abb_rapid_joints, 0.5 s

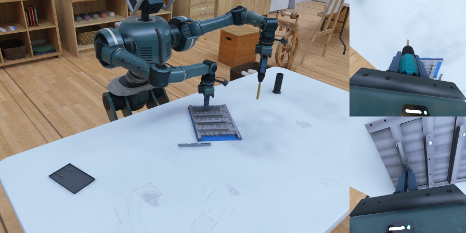R joints 81 -13 -97 83 -98 84 39, 331 158 801, 0 1 -100, 84 -54 0, 6. L joints 124 61 -116 90 -74 95 -109, 470 376 998, 0 1 -100, 70 -71 -1, 34. Torso joints 315. Base. Camera 1356 -873 1575, -67 54 -50, 62 79 3
T_ROB_R: MoveAbsJ [81.2,-12.6,-96.9,82.9,-98.2,84.0,38.8], vmax, fine, tool0;
T_ROB_R: g_MoveTo 5.6;
T_ROB_L: MoveAbsJ [124.2,60.6,-116.0,90.1,-73.9,94.7,-109.0], vmax, fine, tool0;
T_ROB_L: g_MoveTo 33.6;
Set_torso [314.9];
Set_base [0.0,0.0,0.0];

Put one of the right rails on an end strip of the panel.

T_ROB_R: MoveAbsJ [81.0,-12.6,-97.1,82.9,-98.4,83.8,38.8], vmax, fine, tool0;
T_ROB_R: g_MoveTo 20.6;
T_ROB_L: MoveAbsJ [124.3,60.8,-115.8,90.2,-73.8,94.7,-109.1], vmax, fine, tool0;
T_ROB_L: g_MoveTo 0.3;
Set_base [-0.1,0.1,0.0];
